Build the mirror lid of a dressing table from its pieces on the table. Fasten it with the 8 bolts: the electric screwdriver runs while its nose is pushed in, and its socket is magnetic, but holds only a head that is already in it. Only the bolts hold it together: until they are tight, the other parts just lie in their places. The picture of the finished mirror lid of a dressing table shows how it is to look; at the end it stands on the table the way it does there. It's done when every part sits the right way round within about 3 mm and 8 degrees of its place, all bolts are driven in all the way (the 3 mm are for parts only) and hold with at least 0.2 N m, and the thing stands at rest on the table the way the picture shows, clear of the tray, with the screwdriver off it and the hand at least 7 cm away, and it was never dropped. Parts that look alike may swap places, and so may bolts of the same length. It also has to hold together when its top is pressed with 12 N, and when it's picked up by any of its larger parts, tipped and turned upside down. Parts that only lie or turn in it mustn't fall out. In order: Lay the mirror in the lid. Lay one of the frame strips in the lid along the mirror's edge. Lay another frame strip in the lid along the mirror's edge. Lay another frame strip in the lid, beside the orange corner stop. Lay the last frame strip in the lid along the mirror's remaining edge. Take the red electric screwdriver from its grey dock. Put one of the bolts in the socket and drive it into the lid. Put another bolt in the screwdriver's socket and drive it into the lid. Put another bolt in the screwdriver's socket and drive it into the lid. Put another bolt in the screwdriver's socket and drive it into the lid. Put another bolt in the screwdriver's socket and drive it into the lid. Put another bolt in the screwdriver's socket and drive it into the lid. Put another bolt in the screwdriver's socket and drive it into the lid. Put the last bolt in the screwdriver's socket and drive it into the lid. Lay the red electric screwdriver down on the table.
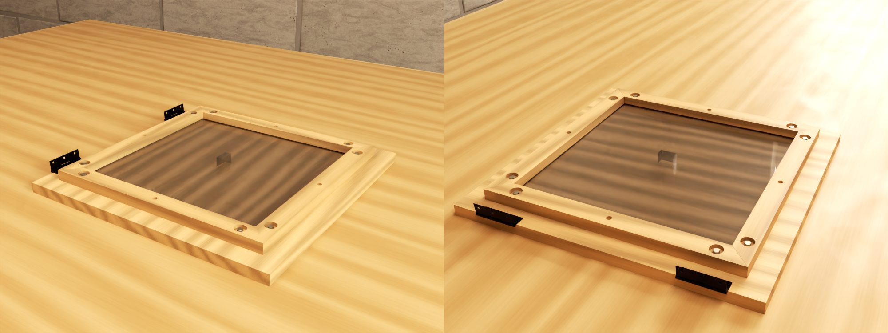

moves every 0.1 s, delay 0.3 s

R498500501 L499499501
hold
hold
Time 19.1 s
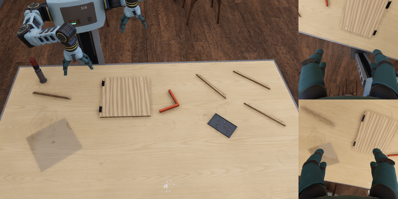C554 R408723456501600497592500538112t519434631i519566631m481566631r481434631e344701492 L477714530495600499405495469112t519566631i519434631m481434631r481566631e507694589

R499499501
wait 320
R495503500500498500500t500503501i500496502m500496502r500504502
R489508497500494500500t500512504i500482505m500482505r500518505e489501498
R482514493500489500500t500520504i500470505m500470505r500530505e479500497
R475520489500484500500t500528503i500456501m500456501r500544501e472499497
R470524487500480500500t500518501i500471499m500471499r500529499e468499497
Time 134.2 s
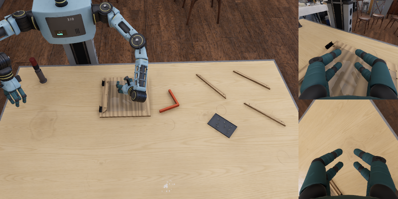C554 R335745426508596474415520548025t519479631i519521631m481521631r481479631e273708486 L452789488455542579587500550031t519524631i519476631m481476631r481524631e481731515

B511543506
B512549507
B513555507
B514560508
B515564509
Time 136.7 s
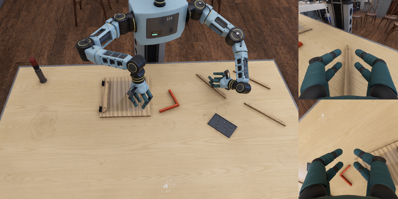C554 R488745424511596475409520537025t519479631i519521631m481521631r481479631e417708476 L596790500445542572580500560031t519524631i519476631m481476631r481524631e621731530

hold
hold
hold
hold
hold
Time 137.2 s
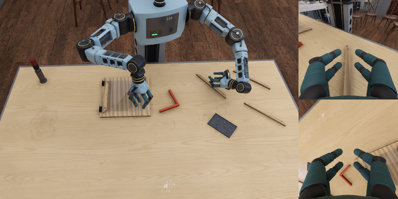C554 R488745424511596475409520537025t519479631i519521631m481521631r481479631e418708476 L596789500445542572580500560031t519524631i519476631m481476631r481524631e621731531

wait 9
L500505501
L500514500
L500520499500501500500
L500520499
L500518499
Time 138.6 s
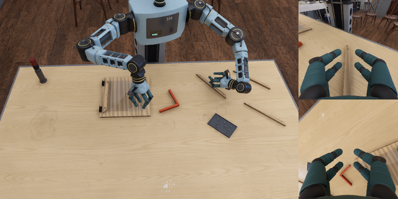C554 R488745424511596475409520537025t519479631i519521631m481521631r481479631e418708476 L596790500445542572580500560031t519524631i519476631m481476631r481524631e621731530

L499516500
L499514501
L499512501
L499508501
hold
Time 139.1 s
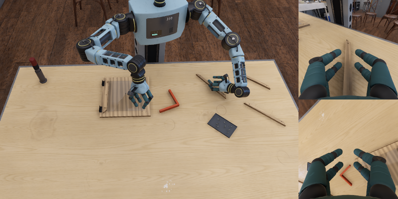C554 R488745424511596475409520537025t519479631i519521631m481521631r481479631e418708476 L596798500446542573580500560031t519524631i519476631m481476631r481524631e615737526

hold
hold
Lm500500501r500500501
hold
hold
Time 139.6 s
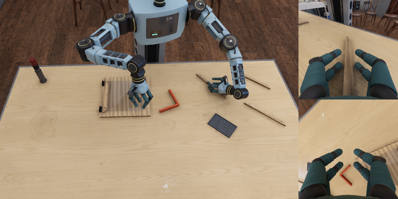C554 R488745424511596475409520537025t519479631i519521631m481521631r481479631e418708476 L596801499446542573580500560031t519524631i519476631m481476631r481524631e613739525

hold
Lm500499500r500499500
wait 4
Lt500496500i500503500m500503500r500496500
Lt500494500i500505500m500505500r500494500
hold
Lt500494500i500505500m500506500
Lt500494500i500505500m500506500r500493499
Lt500494500i500505500m500506500r500493499
Lt500494500i500505500m500507499r500493499
Lt500494500i500505500m500507499r500493499
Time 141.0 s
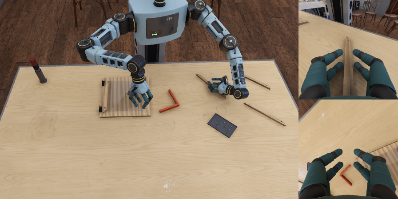C554 R488745424511596475409520537025t519479631i519521631m481521631r481479631e418708476 L596801499446542573580499560020t519517631i519481631m481479631r481523632e613739525

Lt500494500i500505500m500507499r500499500
Lt500495500i500505500m500507499
Li500505500m500502499
Li500505500m500502499
Li500505500
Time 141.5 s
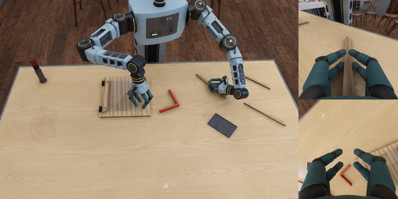C554 R488745424511596475409520537025t519479631i519521631m481521631r481479631e418708476 L596801499446542573580500560003t519508631i519488631m481483632r481518631e613739525

Lt500495498i500505498m500508498r500494498
Lt500491495i500511494m500515494r500487495
Lt500487493i500517490m500522491r500481492
Lt500487493i500518490m500522490r500481492
Li500518490
hold
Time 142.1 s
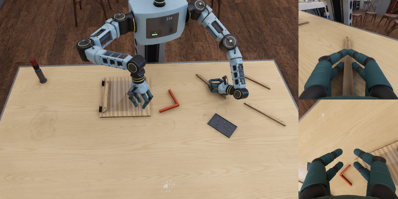C554 R488745424511596475409520537025t519479631i519521631m481521631r481479631e418708476 L596801499446542573580500560000t519504631i519493631m481483632r481516631e613739525

Lr500482492
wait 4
R501499502 L501497502
R503498502502500499500 L501490502
R504497504503501499500 L501477502
R505497505504501498500 L500463501499500500500e521475510
R505496506505501498500 L496456499495501500500
R506496506506501497500 L489456495489503500500
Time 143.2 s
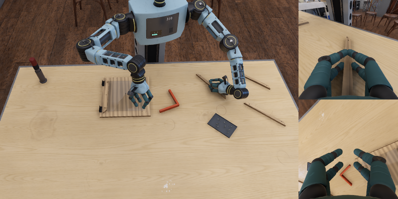C554 R488745424511596475409520537025t519479631i519521631m481521631r481479631e418708475 L596800499446542573580500560000t519503631i519493631m481484631r481515630e614738526

R506495506508501497500t500498500i500502500m500502500r500498500 L483464492483504501500
R507496507508501497500 L479475489480505501500
R508496507509502497500 L478483489478505501500
R509496507509502496500 L478487488478505502500
R509496507509502496500 L478488488477505502500e508487510
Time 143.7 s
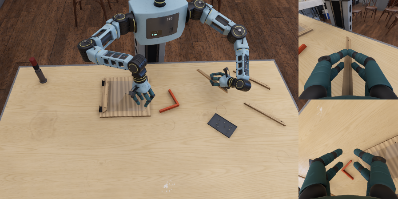C554 R491743426515598483411520540026t519479631i519521631m481521631r481479631e420708474 L593784498449551569582506557000t519503631i519493631m481484631r481515630e624726533

R509496508508501496500 L477488488477505502500
R508496508508501496500 L477487489477505501500
R508496507509502496500 L478487489478505501500
R508497507509502497500t500497500i500504500m500503500r500497500 L479487489478505501500
R508497507509502497500 L478489489477505501500
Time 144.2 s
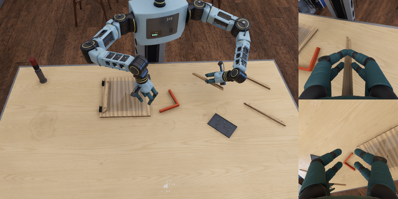C554 R495741429519598496413519545029t519477631i519522631m481523631r481477631e424708472 L584778493453571552586525545000t519503631i519493631m481484631r481515630e628720538

R508497507509502496500t500497500 L478489489477505501500
R509498507509502496500 L478489490477505502500
R508498507509501496500 L478489489477505502500
R508498507509501496500 L478489489477505501500e503495508
R508498506508501496500 L479489489477505501500
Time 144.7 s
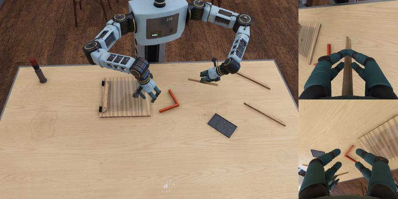C554 R499739432525597509415517550035t519475631i519526631m481525631r481475631e427708471 L574774488456585529589537526000t519503631i519493631m481484631r481515630e631717543

R508498506508502496500 L479489490478505501500
R508499507509502497500 L479490491478505501500
R509498508509502497500 L479489491477505501500
R509499508509502496500 L479490491477506501500
R508499508508502496500 L479490490477506502500
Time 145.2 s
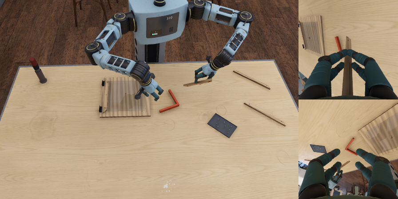C554 R503738435530593521417515554036t519474631i519526631m481526631r481474631e430708469 L565770483456590502590544505000t519503631i519493631m481484631r481515630e632715547

R508499507509502496500 L479491489477506502500
R508500507509501497500 L478491489477505502500
R509500507509501497500 L478491489477505501500e500500500
R509500508509502496500 L478491489477505501500
R509499508508502496500 L479491489477505501500
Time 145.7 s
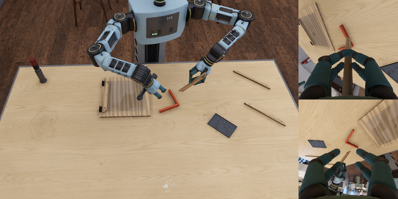C554 R507737437536587533419511558036t519474631i519526631m481526631r481474631e433710468 L556766478454585475589543482000t519503631i519493631m481484631r481515630e633716549

R508500508508502496500 L478490489477505501500
R508501507508501497500 L478490490477505501500
R508503507507501497500 L479490489477505501500
R508505508506501498500 L479491489477506501500
R508506509504501498500 L479491489477506501500
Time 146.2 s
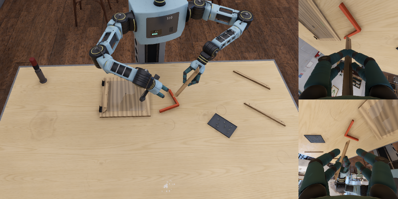C554 R511736440541580543421507561036t519474631i519526631m481526631r481474631e435712467 L546762473450572451586533461000t519503631i519493631m481484631r481515630e633717549

R507507509503501498500 L479492489477505501500
R507508509502501499500 L480492488477505501500
R506509508 L480492488478505501500
R506510508501500500500 L481491489478505501500
R506510507 L483493491481504501500
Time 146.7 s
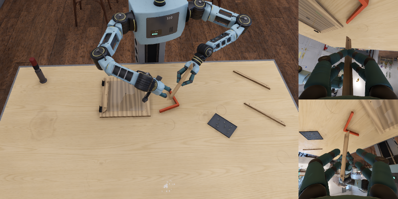C554 R515738443544575549422505563036t519474631i519526631m481526631r481474631e436714467 L537759467445551435582518445000t519503631i519493631m481485631r481515630e632722547

R506510507 L486495493484503501500m500521491
R505509507 L491497495489501501500
R504507506
R503504505
R501502503
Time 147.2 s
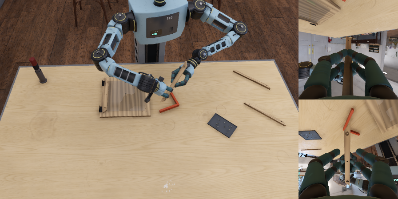C554 R517742446545574550423504563036t519474631i519526631m481526631r481474631e436717467 L529756462439530427577500436000t519503631i519493631m481485631r481515630e628733544

hold
hold
hold
hold
hold
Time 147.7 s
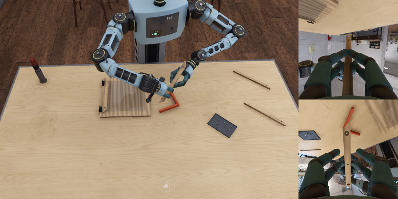C554 R519745447545574550423504563036t519474631i519526631m481526631r481474631e436718467 L528755461439526425577498436000t519503631i519493631m481485631r481515630e627736544

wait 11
R501501502
R505506505500499500500
R508510508
R509512509500498500500
R508511509
R506510508
R505508506
R503505504
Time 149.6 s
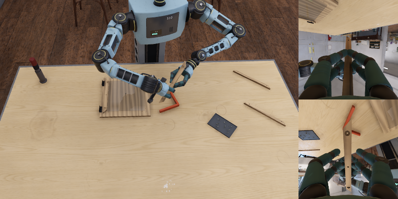C554 R521748449544574551422504562036t519474631i519526631m481526631r481474631e437719467 L528755461439526425577498436000t519503631i519493631m481485631r481515630e627736544

hold
hold
hold
hold
hold
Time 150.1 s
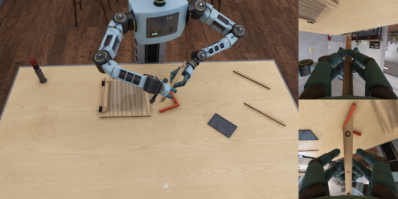C554 R523751451544574551421504562036t519474631i519526631m481526631r481474631e438720467 L528755461439526425577498436000t519503631i519493631m481485631r481515630e627736544

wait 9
R500500502
R500501502t500504500i500496500m500496500r500504500
hold
Rt500504500i500495500m500496500r500504500
Rt500504500i500496500m500496500r500504500
Rt500504500i500496500m500496500r500504500
Rt500504500i500496500m500496500r500504500
Rt500504500i500496500m500496500r500504500
Rt500504500i500496500m500496500r500504500
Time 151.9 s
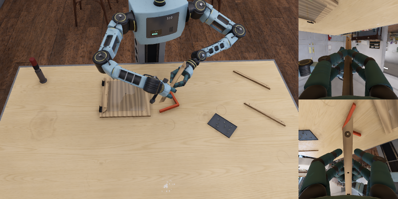C554 R523751451544574551421504562025t519479631i519521631m481521631r481479631e438721467 L528755461439526425577498436000t519503631i519493631m481485631r481515630e627736544

Rt500504500i500496500m500496500r500504500
Rt500502499i500496499m500497499r500504499
Rt500508497i500486495m500487495r500513495
Rt500514494i500478490m500478490r500522490
Rt500516493i500475488m500476488r500525488
Ri500476488r500524488
Rm500477489
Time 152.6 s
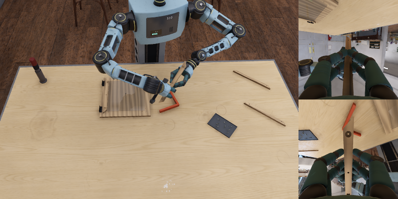C554 R523751451544574551421504562016t519484631i519516631m481516631r481484631e438721467 L528755461439526425577498436000t519503631i519493631m481485631r481515630e627736544

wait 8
Lt500489494i500516491m500520491r500483493
Lt500499497i500506495m500511495r500491496
Lt500514500i500491499m500497499r500503499
Lt500518501i500482501m500490500r500510501
Lt500519502i500482502m500489500r500511501
hold
Lm500496500r500504500
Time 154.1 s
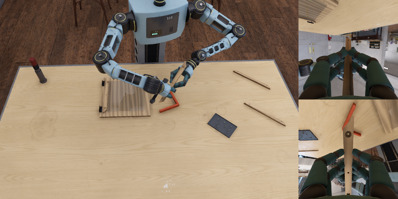C554 R523751451544574551421504562014t519485630i519515631m481515630r481485631e438721467 L528755461439526425577498436005t519511630i519490629m481483631r481517630e627736544

Lm500499500r500501500
hold
hold
hold
hold
hold
hold
Rt500514494
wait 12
R499498500 L500501502
R495491496 L503507505
R490483491 L508513509
R486477487499499499500 L516517510
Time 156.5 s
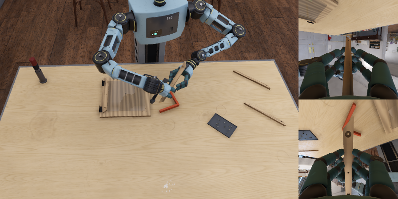C554 R523751451544574551421504562014t519485630i519515631m481515630r481485631e438721467 L528755461439526425577498436035t519526631i519474631m481474631r481526631e627736544

R484476485499497499500 L524517508
R484483488497492498500 L535513500
R484494492496487497500 L544509493
R485506497494482497500 L551505488501499500500
R486513500493479496500 L554502487502497501500
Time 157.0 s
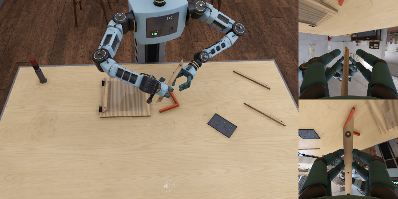C554 R518744446544574552420505560014t519485630i519515631m481515630r481485631e437718467 L534761464439525425577498436035t519526631i519474631m481474631r481526631e629737550

R486515502493478496500 L553499489505494502500
R486515502493479496500 L550498491508490503500
R486515502493479496500 L541496494510487503500
R485515501492479496500 L531495497511485504500
R485516501492478496500 L522493501512485504500
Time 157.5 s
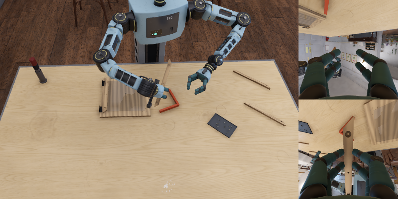C554 R510747445533576556407515534014t519485630i519515631m481515630r481485631e439718467 L557763459442527423580501440035t519526632i519474631m481474631r481526631e634725557

R485516501493478496500 L517492502513484504500
R486515501493478496500 L515492503513484504500
R487515501493479495500 L514493502512484504500
R487515501493479496500 L514493502512484504500
R486516501493479496500 L514493502512484504500
